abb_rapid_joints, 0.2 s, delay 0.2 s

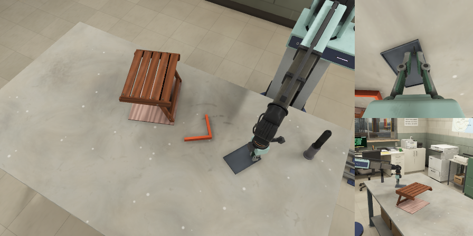R joints 3 78 118 118 1 -79 -136, 721 -34 29, -2 3 -100, 74 67 0, 12. Torso joints 675. Base. Camera 1379 -60 1177, -48 -27 -83, -50 87 0
MoveAbsJ [3.2,77.7,117.8,117.9,0.5,-79.2,-135.8], vmax, fine, tool0;
g_MoveTo 12.2;
Set_torso [675.0];
Set_base [0.0,0.0,0.0];

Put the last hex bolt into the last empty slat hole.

MoveAbsJ [3.2,77.0,117.9,118.0,0.6,-78.5,-134.9], vmax, fine, tool0;
